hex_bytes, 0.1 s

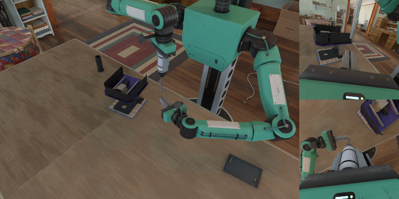R 45 525 734, -1 100 1, -48 -1 87, 36. L 51 719 720, -48 7 88, 88 1 48, 2. Base. Camera 883, -1 70 71, 100 2 0

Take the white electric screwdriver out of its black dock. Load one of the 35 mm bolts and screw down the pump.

7FD7E184B800800800C2A800800800800800800FF3800800800
